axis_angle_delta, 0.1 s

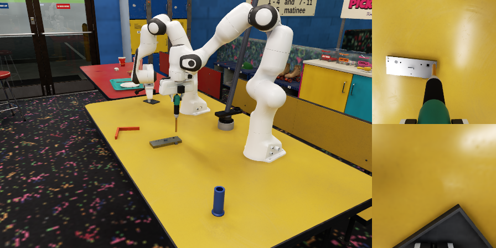R 238 -690 16, 0 0 -100, -29 -96 0, 7. L 347 5 239, 2 -1 -100, -100 -7 -2, 34. Camera 1015 1326 711, -45 -81 -39, -88 48 1

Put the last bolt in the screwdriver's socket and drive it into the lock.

right position: 0.0 0.0 0.1; gripper: 1.3
left position: 0.0 0.0 0.1; gripper: 0.0
